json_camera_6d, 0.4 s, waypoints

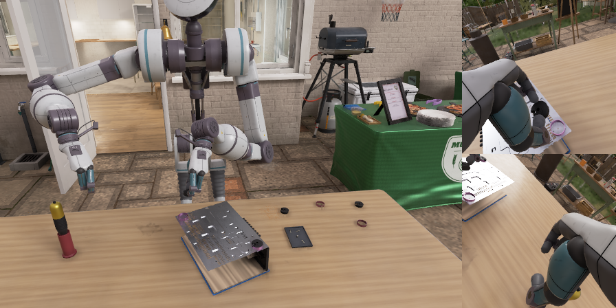R -496 121 1055, 1 91 42, 53 35 -77, 28, tips 24 24 133, 25 92 135, 9 55 93. L -148 141 1081, -26 94 20, -24 -26 93, 15, tips 24 -33 133, 26 -81 135, 9 -54 86. Base. Camera 782, -1 -91 -42
{"right": {"position": [-0.496, 0.121, 1.055], "rotation": [0.845, -0.230, 0.483, 0.535, 0.351, -0.769], "gripper": 0.028, "thumb": [0.024, 0.024, 0.133], "index": [0.025, 0.092, 0.135], "middle": [0.009, 0.055, 0.093]}, "left": {"position": [-0.148, 0.141, 1.081], "rotation": [-0.934, -0.197, -0.298, -0.243, -0.263, 0.934], "gripper": 0.015, "thumb": [0.024, -0.033, 0.133], "index": [0.026, -0.081, 0.135], "middle": [0.009, -0.054, 0.086]}, "base": [0.000, 0.000, 0.000]}

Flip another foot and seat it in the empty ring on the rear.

{"right": {"position": [-0.496, 0.122, 1.055], "rotation": [0.845, -0.231, 0.482, 0.535, 0.351, -0.769], "gripper": 0.029, "thumb": [0.024, 0.024, 0.133], "index": [0.025, 0.092, 0.135], "middle": [0.009, 0.055, 0.092]}, "left": {"position": [-0.151, 0.178, 1.095], "rotation": [-0.941, 0.073, -0.330, -0.334, -0.355, 0.873], "gripper": 0.012, "thumb": [0.024, -0.034, 0.132], "index": [0.026, -0.079, 0.134], "middle": [0.009, -0.054, 0.086]}, "base": [0.000, 0.000, 0.000]}
